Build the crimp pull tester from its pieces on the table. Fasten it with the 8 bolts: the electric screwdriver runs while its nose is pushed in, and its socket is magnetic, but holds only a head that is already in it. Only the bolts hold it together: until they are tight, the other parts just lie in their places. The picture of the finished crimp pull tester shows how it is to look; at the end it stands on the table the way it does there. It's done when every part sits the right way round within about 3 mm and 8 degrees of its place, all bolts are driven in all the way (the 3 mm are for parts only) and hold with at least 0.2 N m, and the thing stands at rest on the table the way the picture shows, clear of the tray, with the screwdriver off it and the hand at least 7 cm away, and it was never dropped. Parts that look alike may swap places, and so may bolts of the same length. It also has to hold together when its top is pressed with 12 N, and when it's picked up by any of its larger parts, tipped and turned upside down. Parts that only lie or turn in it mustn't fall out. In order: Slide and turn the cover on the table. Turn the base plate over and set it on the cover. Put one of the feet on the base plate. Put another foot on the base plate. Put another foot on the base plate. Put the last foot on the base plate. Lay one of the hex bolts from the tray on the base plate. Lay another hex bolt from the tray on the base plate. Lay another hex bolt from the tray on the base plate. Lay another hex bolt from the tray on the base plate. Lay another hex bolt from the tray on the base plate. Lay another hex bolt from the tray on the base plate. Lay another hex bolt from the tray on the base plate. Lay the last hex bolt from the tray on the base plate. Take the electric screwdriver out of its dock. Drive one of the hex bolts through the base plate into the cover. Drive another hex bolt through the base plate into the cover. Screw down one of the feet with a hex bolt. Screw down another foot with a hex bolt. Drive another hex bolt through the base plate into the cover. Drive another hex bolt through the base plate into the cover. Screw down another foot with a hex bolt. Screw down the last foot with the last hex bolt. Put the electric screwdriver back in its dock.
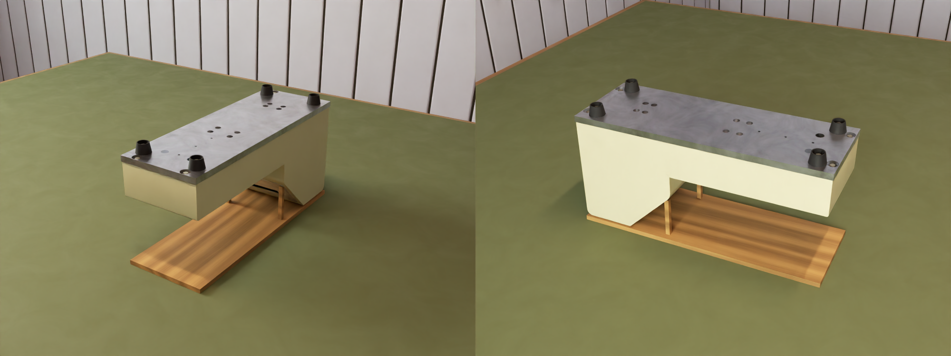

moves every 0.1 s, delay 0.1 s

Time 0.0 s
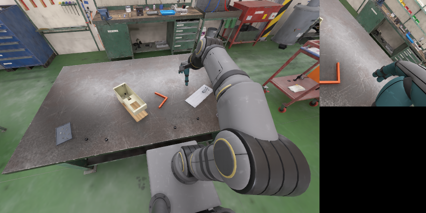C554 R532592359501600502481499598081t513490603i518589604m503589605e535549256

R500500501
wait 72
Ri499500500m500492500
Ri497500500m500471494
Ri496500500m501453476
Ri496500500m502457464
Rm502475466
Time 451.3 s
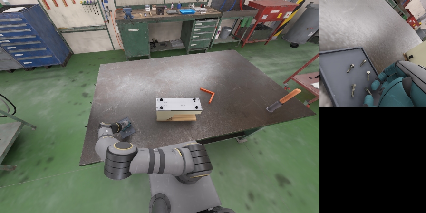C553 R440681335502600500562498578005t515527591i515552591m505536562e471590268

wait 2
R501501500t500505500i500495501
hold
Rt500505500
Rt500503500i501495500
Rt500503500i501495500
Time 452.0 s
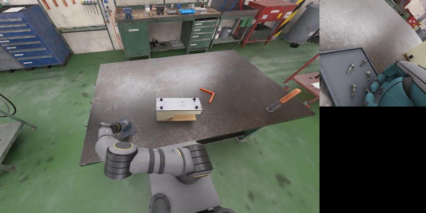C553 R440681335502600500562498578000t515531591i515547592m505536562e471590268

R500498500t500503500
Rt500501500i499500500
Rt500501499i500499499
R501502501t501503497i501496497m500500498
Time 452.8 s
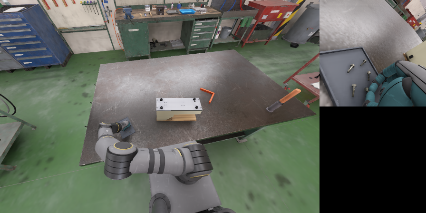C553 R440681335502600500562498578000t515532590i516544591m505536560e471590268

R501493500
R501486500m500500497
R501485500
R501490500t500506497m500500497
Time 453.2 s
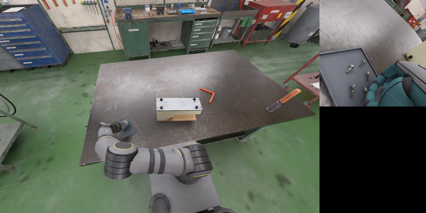C553 R440680335502600500562498578000t515533590i516543591m506536557e471589268

hold
Rm500501498
hold
Rm500501499
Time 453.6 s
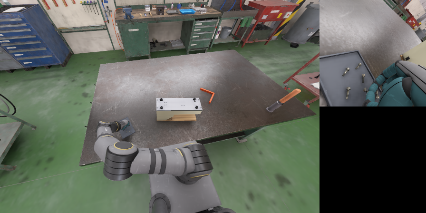C553 R440677335502600500562498578000t515533590i516543591m506538553e472587268

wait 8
Ri501494496
hold
hold
hold
hold
hold
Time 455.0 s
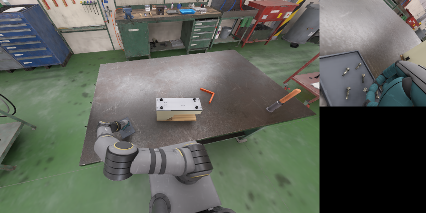C553 R440678335502600500562498578000t515533590i516543591m506538553e472587268

Rt500505497
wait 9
Rt500505498
hold
hold
hold
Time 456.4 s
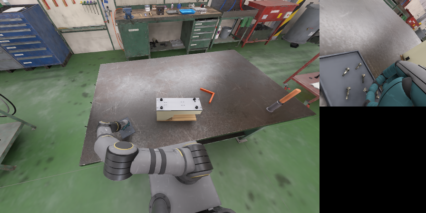C553 R440678335502600500562498578000t515533590i516543591m506538553e472587268

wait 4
R501495501
R500484501
R500468501
R500452500
R501440500
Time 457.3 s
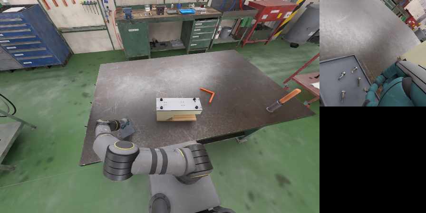C553 R440669335502600500562498579000t515533590i516543591m506538553e474582267

R501434501
R502432502500500500500
R502431501
R502430501
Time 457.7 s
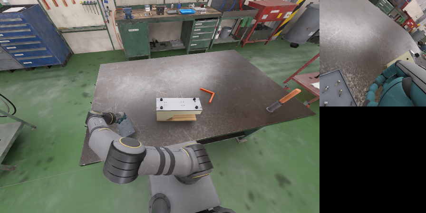C553 R440648335502600500562499579000t515533590i516543591m506538553e480571266

R502428501
R501429500
R501432500
R501439500
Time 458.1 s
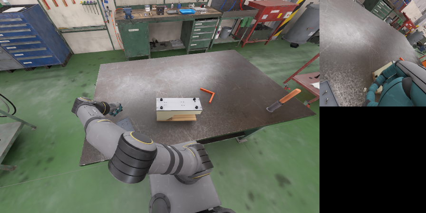C553 R440627335502600500562499579000t515533590i516543591m506538553e485565266

R501450501
R501464501
R501480501
R501491501
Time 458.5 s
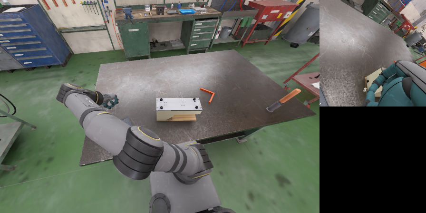C553 R440611335502600500562499579000t515533590i516543591m506538553e489561268

hold
hold
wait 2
R501497501
R501489501e500489500
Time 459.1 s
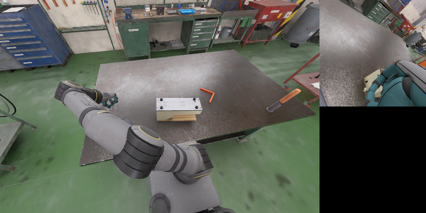C553 R440610335502600500562499579000t515533590i516543591m506538553e489561268

R501479501e500479500
R501471500t499504498i501493495e500469500
R501467500e500465499
R501468501e499466499
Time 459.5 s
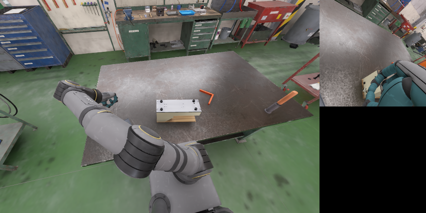C553 R440605334502600500562499578000t514533590i519542591m506538553e490556267

R501472501t501505498i498496497e499470499
R501481501
hold
Rt503505498
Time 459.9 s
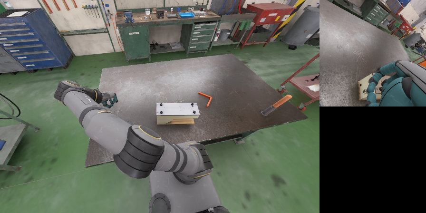C553 R441610333502600500562499579000t512533590i518543591m506538553e491561266

Ri499494496
hold
hold
hold
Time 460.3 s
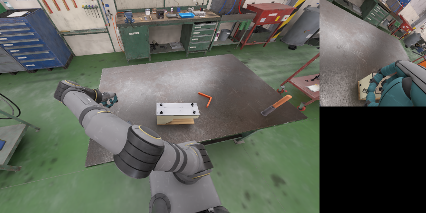C553 R441610333502600500562499579000t514533591i518543591m506538553e491561266

hold
B500493500
B500479500
B501462500
Rt503505498 B501450500
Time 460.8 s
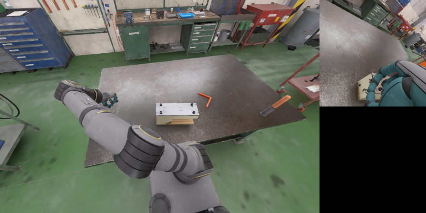C553 R443610333503600500562498579000t514533591i518543591m506538553e494560267

B501443500
Rt503506497 B500442500
Rt502506497 B501447500
B501457500
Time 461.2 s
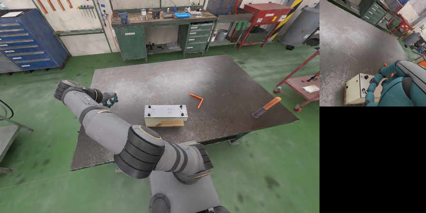C554 R444610332502600500562499579000t515532591i518542591m506538553e494561266

B500471500
hold
hold
hold
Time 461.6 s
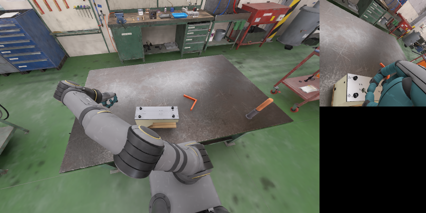C553 R438609335502600500562499578000t515532591i518542591m506538553e487560267

hold
hold
hold
hold
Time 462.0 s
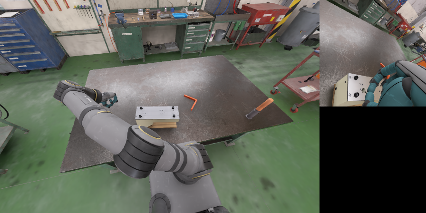C553 R438609335502600500562499578000t515532591i518542591m506538553e488560268

Ri499495496
R501499501
hold
Ri501496497
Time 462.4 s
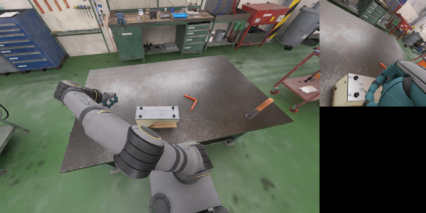C553 R438609335502600500562499578000t515532591i516543591m506538553e488560268

Rt501507496i501496498
Rt500506497i501495498
hold
hold
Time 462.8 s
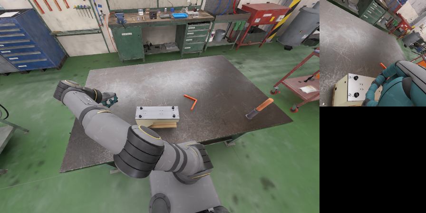C553 R438609335502600500562499578000t516534590i517542591m506538553e488560268

R505502501500503500500
R513505502501509500500t500506497i500495497
R521509502501515500500
R528512503502520500500
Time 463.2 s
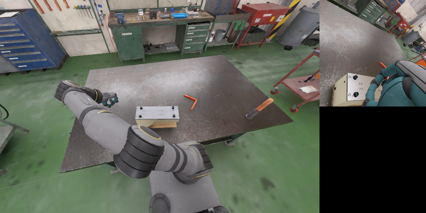C553 R439610335502600500564498576000t516534590i517542591m506538553e488560268

R531514504502522499500
R532515504502524499500
R533515504501524499500
R534515504501524499500
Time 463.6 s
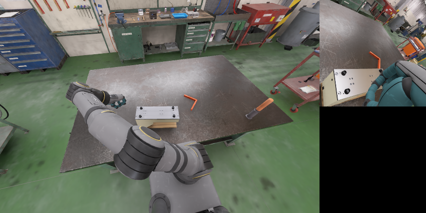C553 R448614336503600502580496559000t515534590i516542591m506538553e488560268

R534514504502524499500
R534513505502524499500
R533513505502524499500
R533514506502524499500
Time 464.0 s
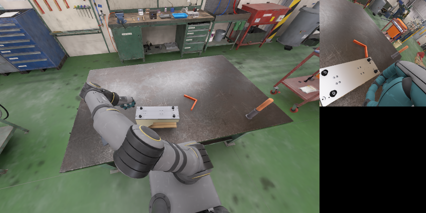C553 R459619337505600503593495535000t515534590i516542591m506538553e487560268

R532515505502524499500
R532516505502524499500
R532515504502524500500
R532515503501524500500
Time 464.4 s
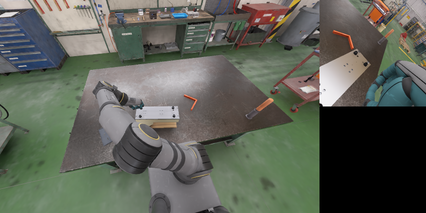C553 R469624339507600504599493509000t515534590i516542591m506538553e486561270

R532514503501524500500
R532514504502524499500
R533514504502524499500
R533515503502524499500
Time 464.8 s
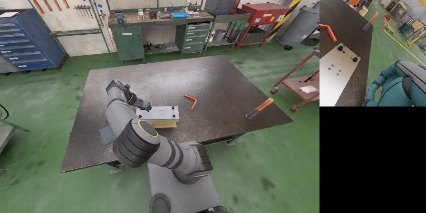C553 R479629340508600504598493481000t515534590i516542591m506538553e485562273

R533515503502524499500
R532515503502524499500
R531514504502524500500
R532514504502524500500
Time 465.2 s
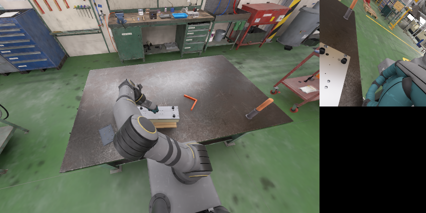C553 R489634341510599504589493455000t515534590i516542591m506538553e484564277

R532514504502524500500
R533515505501524499500e495510519
R533514505501524499500
R533514505502524499500
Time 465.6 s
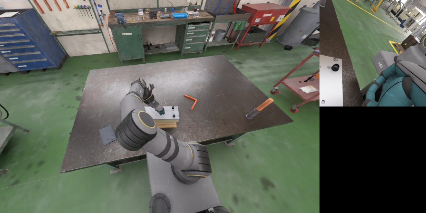C553 R499639342511599503574493433000t515534590i516542591m506538553e483566283

R533514504502524500500
R533514504502524500500
R533514504502524500500
R532513505502524499500
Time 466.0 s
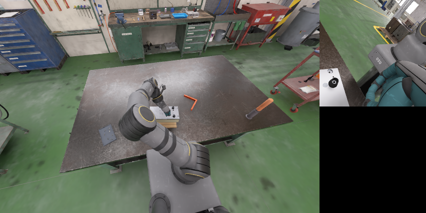C553 R510644344513599501553494415000t515534590i516542591m506538553e483570291

R533513505502524499500
R533513504502524499500
R533515504502524499500
R532517504502523499500
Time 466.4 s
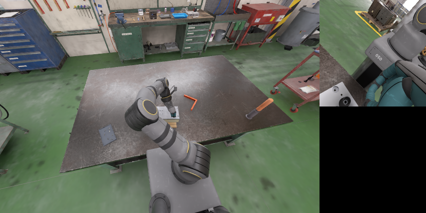C553 R520648345514599500527496404000t515534590i516542591m506538553e485573299

R527520503502520500500
R519523502501514500500
R511520501501508500500
R505513500
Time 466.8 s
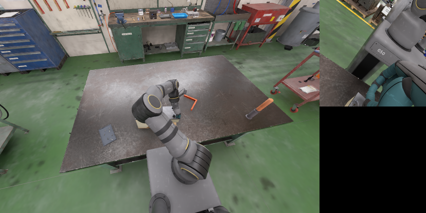C553 R529654346514599498504498400000t515534590i516542591m506538553e488577308

hold
hold
hold
hold
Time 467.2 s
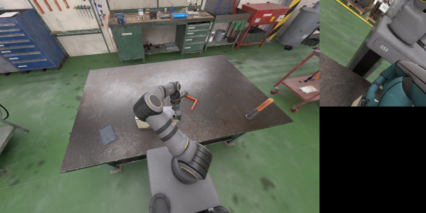C553 R530658346514599498501498400000t515534590i516542591m506538553e488578310

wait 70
R500499501
R501489501
R501477501
R502470500
R501470500
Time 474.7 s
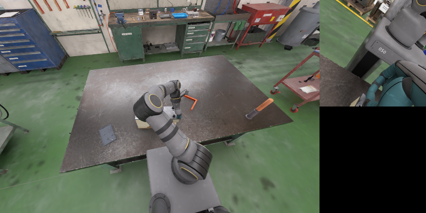C553 R530654346514599498501498400000t515534590i516542591m506538553e488577309

R502479500
hold
R501496500
hold
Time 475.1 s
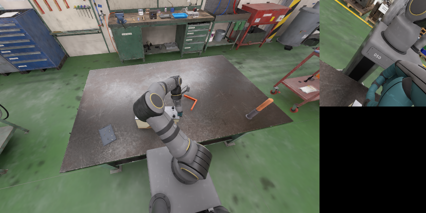C553 R531647346514599498501498400000t515534590i516542591m506538553e489573307

hold
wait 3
R502501500498495501500
R503504499495487502500
R505508499491475504500e504498502
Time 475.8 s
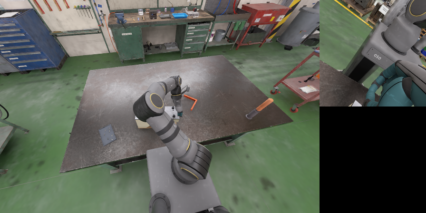C553 R531647346514599498504497400000t515534590i516542591m506538553e489573306

R506511501486462506500e507495502
R505513505481448509500e511491502
R501514512476435511500e512490502
R493513522472424514500e513488501
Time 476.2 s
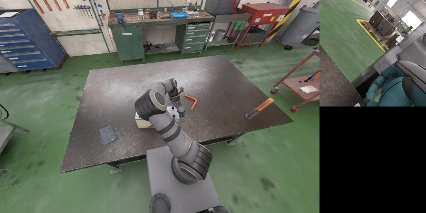C553 R532651346510599487546484413000t515534590i516542591m506538553e491572307

R482511532469415515500e514486500
R469507542468408515500e515485498
R454502550468405513500e515484496
R440495554471404509500e515484494
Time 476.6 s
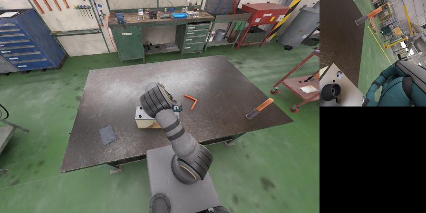C553 R525654357521591463598482509000t515534590i516542591m506538553e497567307

R429486553475407504500e514484493
R423478548481414499500e513484492
R423473540487423495500e512486492
R429471532492436493500
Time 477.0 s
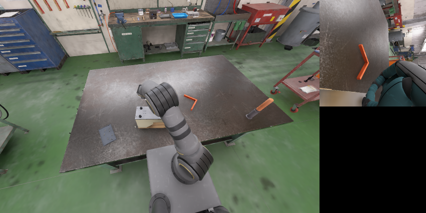C553 R506649371549583473553496584000t515534590i516542591m506538553e500563306

R442474523496450493500e508491494
R460480514498467495500
R479489507500482497500
R491495503500492499500
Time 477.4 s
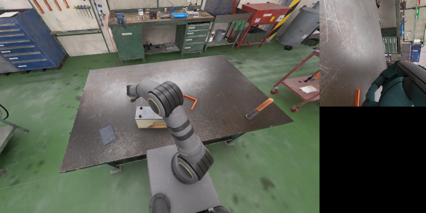C553 R488640380563578501500499600000t515534590i516542591m506538553e503560304

hold
hold
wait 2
B499501500
B495508500
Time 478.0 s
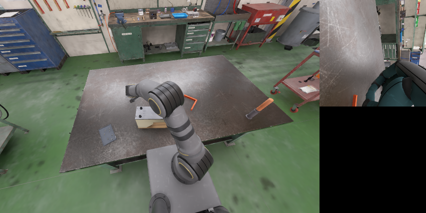C553 R487640380563578502497499600000t515534590i516542591m506538553e503560304

B489520500
B482533500
R498499498 B477543500
B472551500
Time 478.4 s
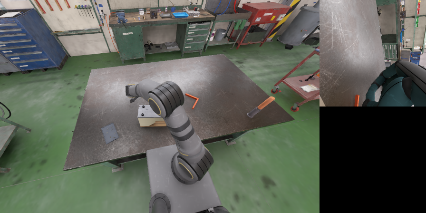C554 R487642375563578502497500600000t515534590i516542591m506538553e502561298

B469556500
B468557501
B470555501
B473549500
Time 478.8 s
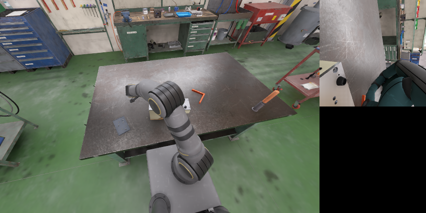C554 R482643370563578503497499600000t515534590i516542591m506538553e496563292

B478541500
B483530500
B490518500
hold
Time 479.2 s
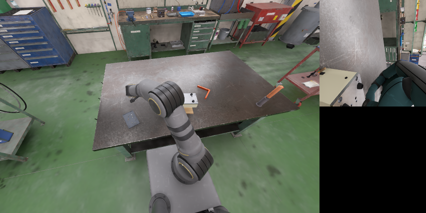C554 R484643374563578503497499600000t515534590i516542591m506538553e500563298

hold
hold
hold
hold
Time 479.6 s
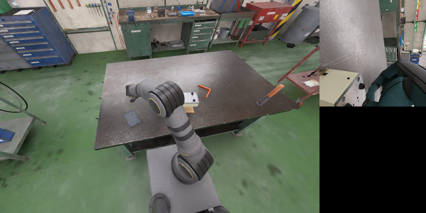C554 R487644376563578502497499600000t515534590i516542591m506538553e502563299

hold
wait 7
R501501500
R501504500
R501511500e500511500
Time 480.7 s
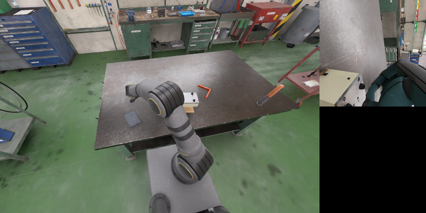C554 R487644376563578502497499600000t515534590i516542591m506538553e502563299

R501519501e500520500
R501527501e501529499
R501532501e501535499
R501537500e501539499
